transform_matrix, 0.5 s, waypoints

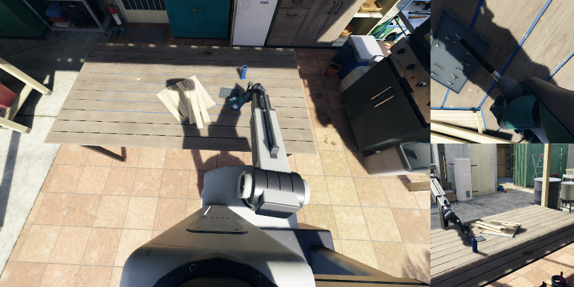R 633 112 60, 13 97 -21, -15 -19 -97, 0, tips 35 66 101, 19 32 74, 5 28 74, -8 26 69, -20 27 70. Base. Camera 10 173 884, 36 1 -93, 3 -100 0
matrix: 0.979 -0.153 0.133 0.633 -0.161 -0.190 0.968 0.112 -0.122 -0.970 -0.210 0.060; gripper: 0.000; thumb: 0.035 0.066 0.101; index: 0.019 0.032 0.074; middle: 0.005 0.028 0.074; ring: -0.008 0.026 0.069; little: -0.020 0.027 0.070
base: 0.000 0.000 0.000

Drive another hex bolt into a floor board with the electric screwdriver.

matrix: 0.979 -0.152 0.133 0.633 -0.162 -0.194 0.967 0.111 -0.121 -0.969 -0.215 0.056; thumb: 0.034 0.068 0.100; index: 0.019 0.032 0.073; middle: 0.005 0.029 0.073; ring: -0.009 0.029 0.053; little: -0.018 0.028 0.050
